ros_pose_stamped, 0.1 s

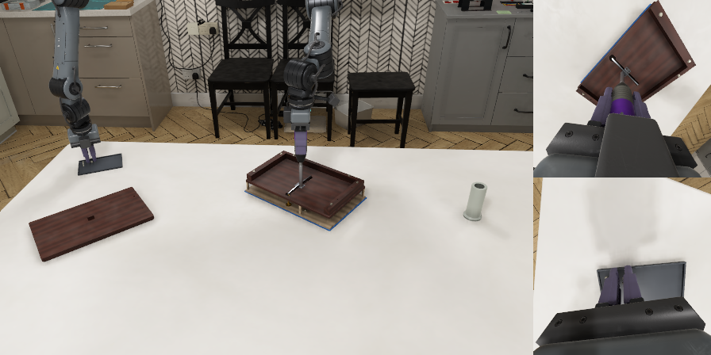R -51 -525 18, -20 -4 -98, -16 99 0, 12. L 371 128 183, 0 0 -100, -96 29 0, 35. Base. Camera 1465 -169 812, -83 15 -54, 20 98 -5
right_pose: {position: {x: -0.0505, y: -0.5253, z: 0.0181}, orientation: {x: 0.079, y: -0.992, z: 0.010, w: 0.101}}
right_gripper: {position: 0.0115}
left_pose: {position: {x: 0.3708, y: 0.1276, z: 0.1832}, orientation: {x: -0.594, y: 0.805, z: -0.001, w: 0.000}}
left_gripper: {position: 0.0349}
base: {forward: 0.0000, left: 0.0000, turn_left: 0.000}

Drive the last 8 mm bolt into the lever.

right_pose: {position: {x: -0.0504, y: -0.5252, z: 0.0181}, orientation: {x: 0.079, y: -0.992, z: 0.010, w: 0.101}}
left_pose: {position: {x: 0.3708, y: 0.1276, z: 0.1782}, orientation: {x: -0.594, y: 0.805, z: 0.000, w: 0.000}}
left_gripper: {position: 0.0250}
